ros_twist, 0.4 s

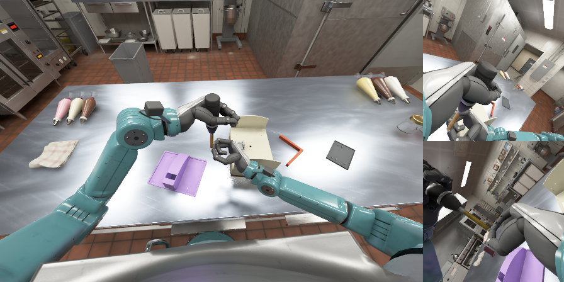R 399 -24 210, 3 99 17, 100 -3 2, 0, tips 19 41 106, 19 53 107, 6 45 64. L 385 -83 361, -31 -92 -24, -94 33 -4, 0, tips 15 -43 123, 21 -48 125, 5 -41 122. Base. Head -5 53. Camera 138 -6 606, 60 -5 -80, -9 -100 0

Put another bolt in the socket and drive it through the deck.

right_twist: {linear: {x: 0.000, y: 0.000, z: 0.000}, angular: {x: 0.00, y: 0.00, z: 0.00}}
right_gripper: {position: 0.000}
right_thumb: {thumb_x: 0.000, thumb_y: 0.000, thumb_z: 0.000}
right_index: {index_x: 0.000, index_y: 0.000, index_z: 0.000}
right_middle: {middle_x: 0.000, middle_y: 0.000, middle_z: 0.000}
left_twist: {linear: {x: 0.006, y: -0.007, z: 0.036}, angular: {x: 0.00, y: 0.00, z: 0.00}}
left_gripper: {position: 0.000}
left_thumb: {thumb_x: 0.000, thumb_y: 0.000, thumb_z: 0.000}
left_index: {index_x: 0.000, index_y: 0.000, index_z: 0.000}
left_middle: {middle_x: 0.000, middle_y: 0.000, middle_z: 0.000}
cmd_vel: {linear: {x: 0.000, y: 0.000}, angular: {z: 0.000}}
head: {pan: 0.00, tilt: 0.00}
